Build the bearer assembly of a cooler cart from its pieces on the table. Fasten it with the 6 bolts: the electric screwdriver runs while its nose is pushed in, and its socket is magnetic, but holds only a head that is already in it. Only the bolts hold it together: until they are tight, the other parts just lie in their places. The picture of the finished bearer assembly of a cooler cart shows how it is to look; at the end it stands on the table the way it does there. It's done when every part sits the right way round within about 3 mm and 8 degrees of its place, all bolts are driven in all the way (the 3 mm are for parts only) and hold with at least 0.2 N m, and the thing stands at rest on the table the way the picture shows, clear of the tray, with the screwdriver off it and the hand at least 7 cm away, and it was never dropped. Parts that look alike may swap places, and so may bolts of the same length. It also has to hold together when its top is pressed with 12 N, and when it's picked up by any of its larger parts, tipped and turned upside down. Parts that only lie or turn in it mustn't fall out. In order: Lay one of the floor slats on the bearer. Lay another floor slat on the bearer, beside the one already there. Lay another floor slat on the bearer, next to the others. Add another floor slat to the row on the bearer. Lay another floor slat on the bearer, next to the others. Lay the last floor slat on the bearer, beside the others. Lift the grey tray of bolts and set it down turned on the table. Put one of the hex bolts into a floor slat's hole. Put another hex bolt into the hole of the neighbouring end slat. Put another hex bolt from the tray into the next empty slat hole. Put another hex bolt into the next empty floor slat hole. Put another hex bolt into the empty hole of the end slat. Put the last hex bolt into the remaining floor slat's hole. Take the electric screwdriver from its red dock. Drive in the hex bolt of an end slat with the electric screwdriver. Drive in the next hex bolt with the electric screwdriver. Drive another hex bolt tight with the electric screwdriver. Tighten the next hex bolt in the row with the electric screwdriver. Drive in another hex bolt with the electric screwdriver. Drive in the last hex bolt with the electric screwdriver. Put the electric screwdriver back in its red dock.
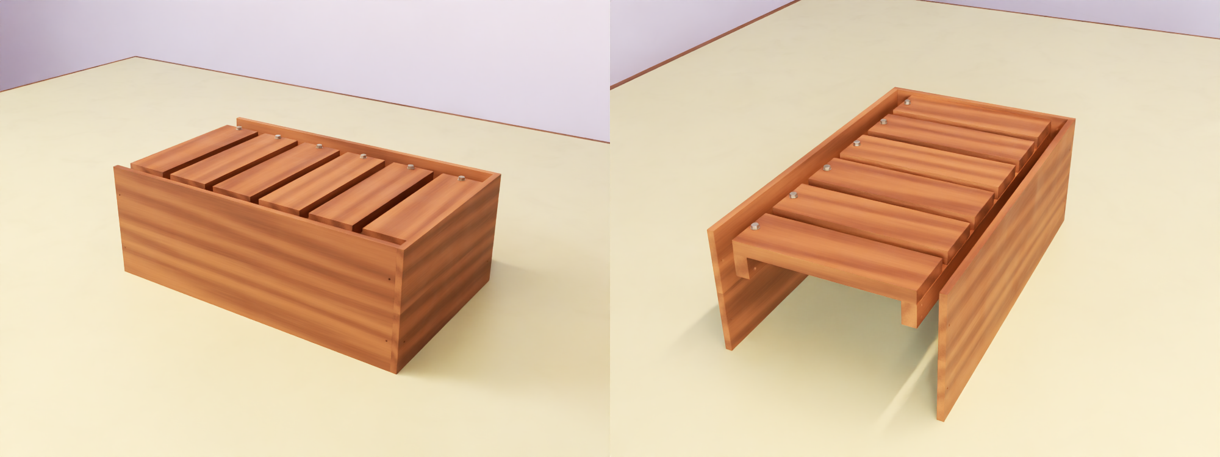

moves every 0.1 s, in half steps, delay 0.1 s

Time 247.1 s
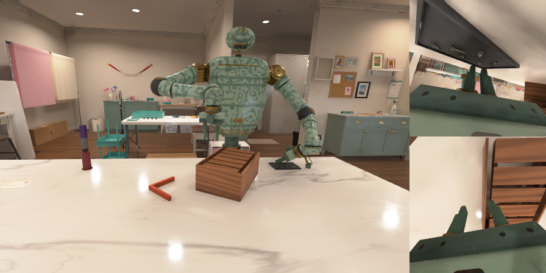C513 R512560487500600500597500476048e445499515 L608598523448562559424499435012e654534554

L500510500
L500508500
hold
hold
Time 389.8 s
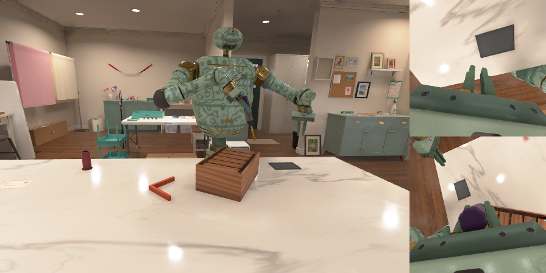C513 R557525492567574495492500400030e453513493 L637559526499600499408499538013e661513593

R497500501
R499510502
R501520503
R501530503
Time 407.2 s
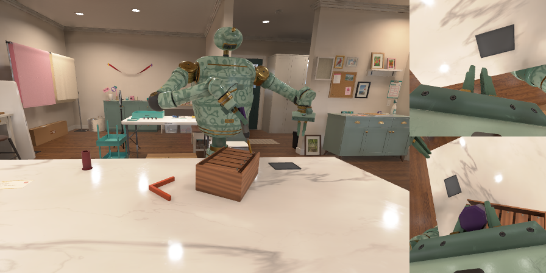C513 R551538480568573495493499400030e445517499 L637559526499600499408499538013e661513593

R496502500
R499502502
R499502502
R499502502
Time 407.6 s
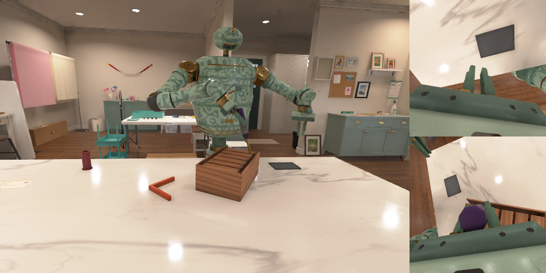C513 R550539480569572494493499400030e444518499 L637559526499600499408499538013e661513593

R502500501
R504500500500500500500
R504500500
R508498501501500503500
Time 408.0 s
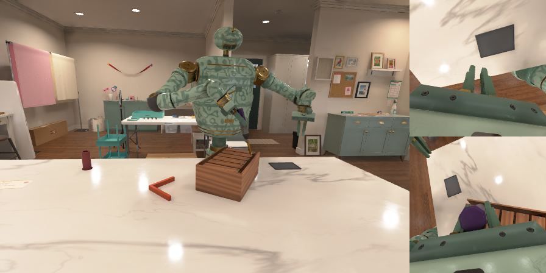C513 R551539480569572495493499400030e445518499 L637559526499600499408499538013e661513593

R519496501501500513500
R530494499502500522500
R535496498503500527500
R535496498501500526500
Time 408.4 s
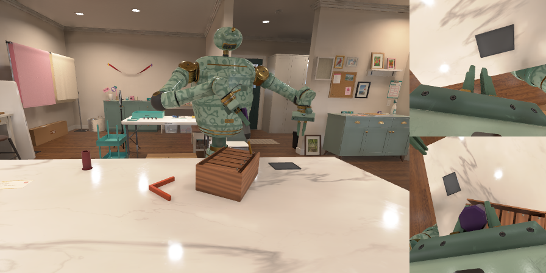C513 R555538480560580496493500400030e456513492 L637559526499600499408499538013e661513593

R532496500501500526500
R529498498500500522500e564476478
R517498500499500513500
R504498501
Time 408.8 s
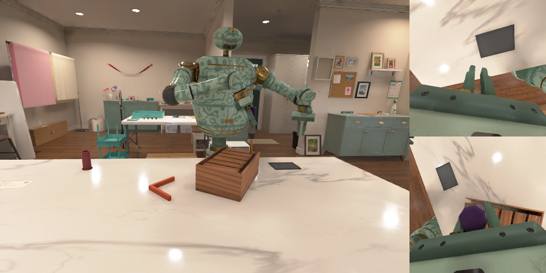C513 R562538479544590496493499400030e468508487 L637560526499600499408499538013e661513593

hold
hold
R500500500
hold
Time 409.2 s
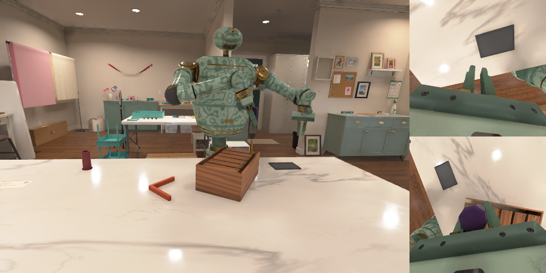C513 R562538479544590496493499400030e468508487 L637559526499600499408499538013e661513593

hold
hold
R500502500
R500506500
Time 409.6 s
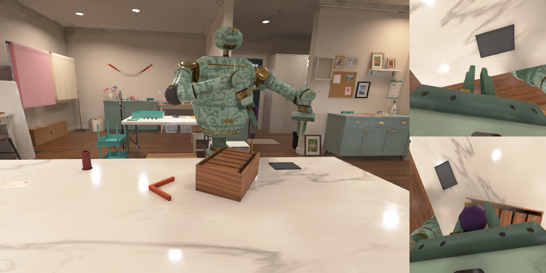C513 R562538479544590496493499400030e468508487 L637559526499600499408499538013e661513593

hold
R500508500
hold
R500508500
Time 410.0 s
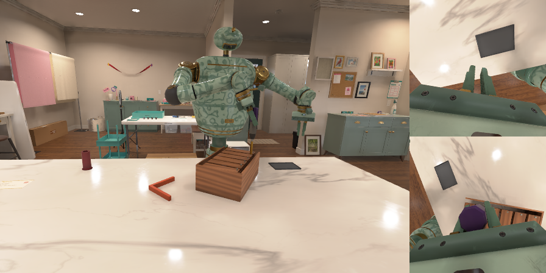C513 R562539479544590496493499400030e468508487 L637559526499600499408499538013e661513593

hold
hold
hold
R500508500
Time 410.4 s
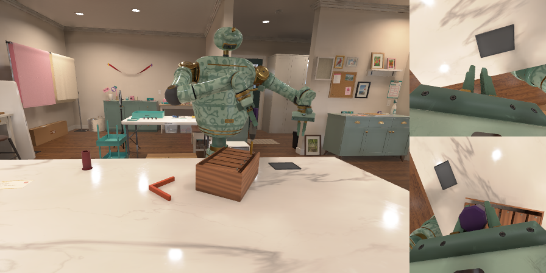C513 R562539479544590496493499400030e468508487 L637559526499600499408499538013e661513593

hold
hold
hold
hold
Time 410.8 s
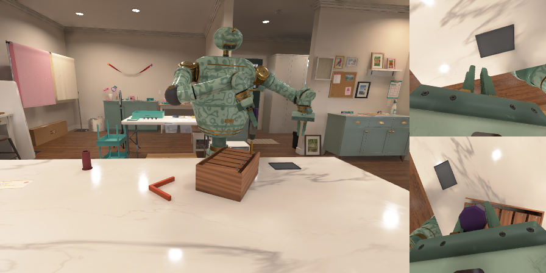C513 R562539479544590496493499400030e468509487 L637559526499600499408499538013e661513593

hold
hold
R500508500
hold
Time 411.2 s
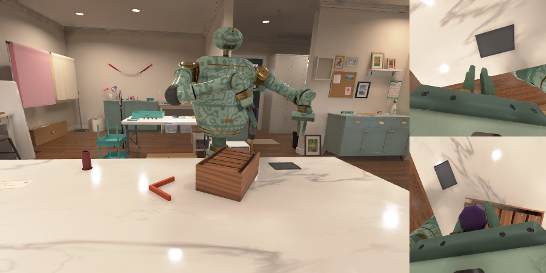C513 R562539479544590496493499400030e468509488 L637559526499600499408499538013e661513593

hold
hold
R500508500
hold
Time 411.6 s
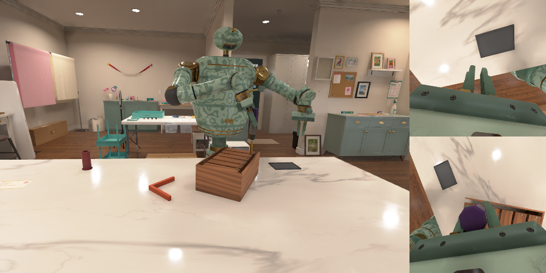C513 R562540479544590496493499400030e468509488 L637559526499600499408499538013e661513593

R500508500
hold
hold
R500508500
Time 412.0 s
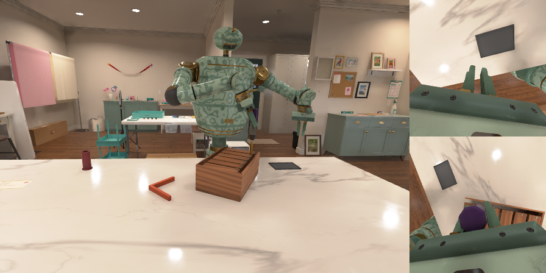C513 R562540479544590496493499400030e468509488 L637559526499600499408499538013e661513593

hold
hold
R500508500
hold
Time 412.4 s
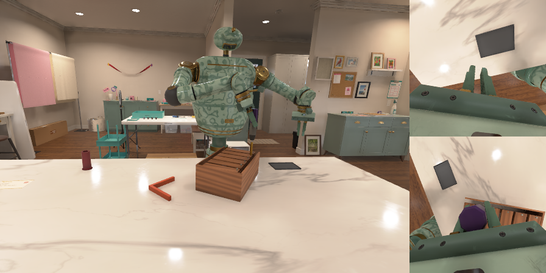C513 R562540479544590496493499400030e468509488 L637559526499600499408499538013e661513593

hold
hold
R500508500
hold
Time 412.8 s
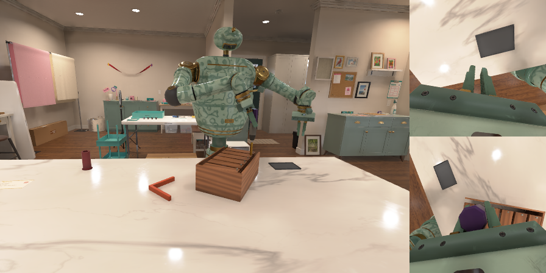C513 R562540479544590496493499400030e468509488 L637559526499600499408499538013e661513593

hold
hold
hold
R500508500
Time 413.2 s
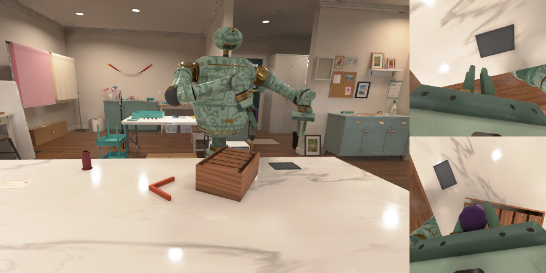C513 R562540479544590496493499400030e468509488 L637559526499600499408499538013e661513593

hold
hold
R500508500
hold
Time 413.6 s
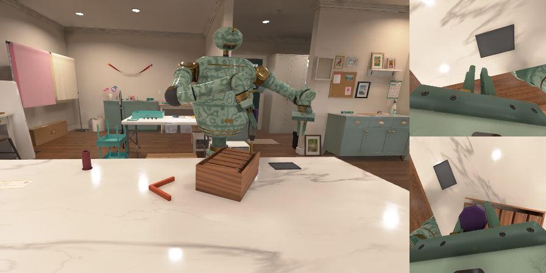C513 R562541479544590496493499400030e468509488 L637559526499600499408499538013e661513593

hold
hold
hold
hold
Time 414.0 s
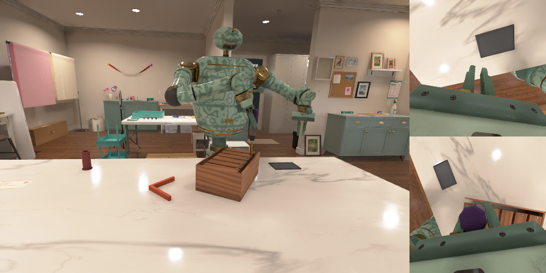C513 R562541479544590496493499400030e468509488 L637559526499600499408499538013e661513593

hold
hold
hold
hold
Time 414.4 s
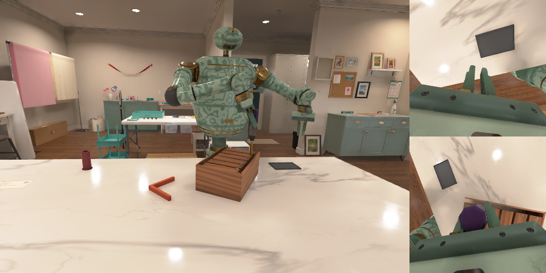C513 R562541479544590496493499400030e468509488 L637559526499600499408499538013e661513593

hold
R500502500
R500498500501500498500
R491498501501500492500
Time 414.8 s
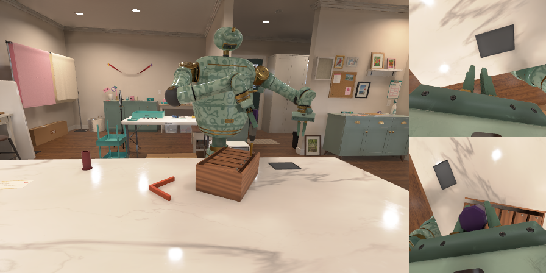C513 R562540479544590496493499400030e468509488 L637559526499600499408499538013e661513593

R480498503499500485500
R475500503497500480500
R473502503499500480500
R473504503500500483500
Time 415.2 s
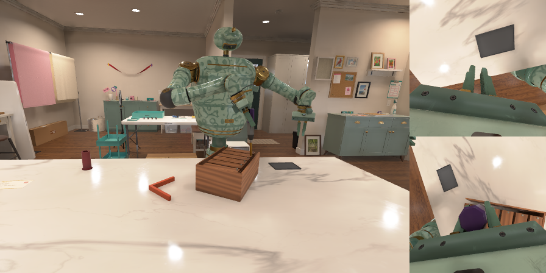C513 R558540480555584495493499400030e457514492 L637559526499600499408499538013e661513593

R473506503500500483500
R473506503498500482500
R473506503498500482500
R471508502500500483500
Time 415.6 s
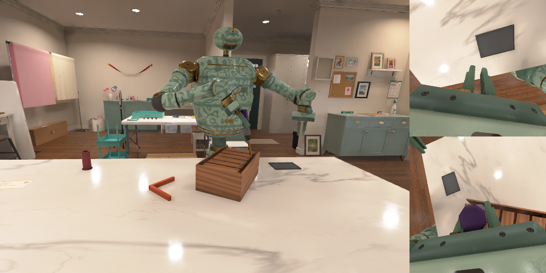C513 R552540480569573494493499400030e446519500 L637559526499600499408499538013e661513593

R474508501499500485500
R483504500501500492500
R493498502
R497494501
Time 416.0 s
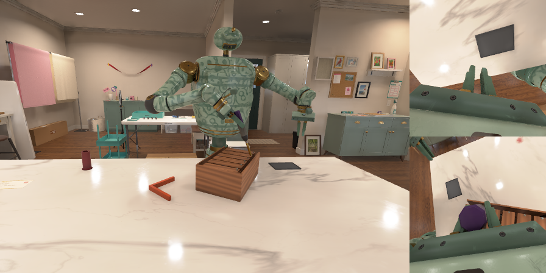C513 R548541480575566494493499400030e440520504 L637559526499600499408499538013e661513593

R499492502
R499486497
R498482493
R496482481499500502500
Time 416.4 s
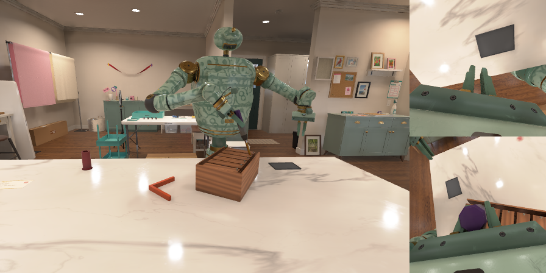C513 R548539480574567494493500400030e440519503 L637559526499600499408499538013e661513593

R493486467500500504500
R492490458500500506500
R491492456500500506500
R492494465500500506500
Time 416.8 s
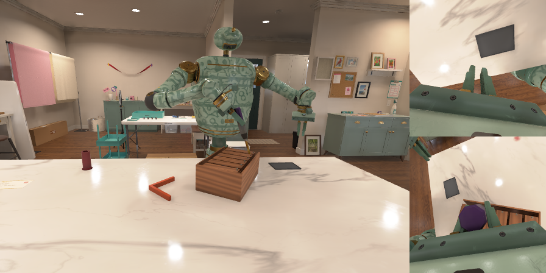C513 R547537473571570495493499400030e442515499 L637559526499600499408499538013e661513593

R494494476
R497496490
R499496497500502500500
hold
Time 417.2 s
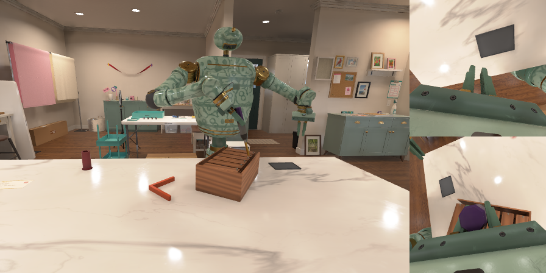C513 R546537468569572494493499400030e443514498 L637559526499600499408499538013e661513593

R499498502
hold
hold
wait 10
R496500500
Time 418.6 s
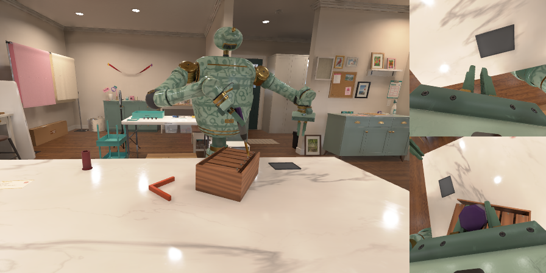C513 R546537468569572494492499400030e443514498 L637559526499600499408499538013e661513593

R493502502501500498500
R491504501
R491504501499498497500
R495502502
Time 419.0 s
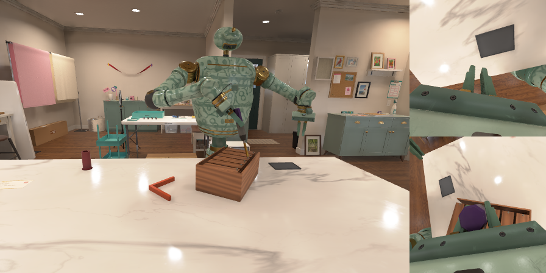C513 R544538468570571495493500400030e441515499 L637559526499600499408499538013e661513593

R499502504
R499502502
R500502500
R502500501
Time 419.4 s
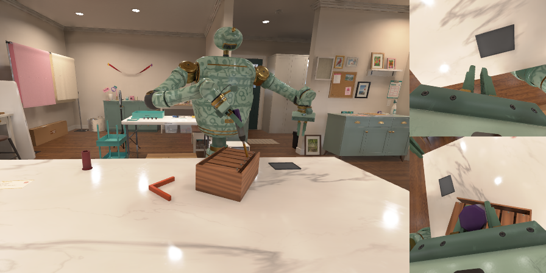C513 R544539468571571495493499400030e441515500 L637559526499600499408499538013e661513593

R504500501
R506500502
R508500501501500503500
R519496501502500511500
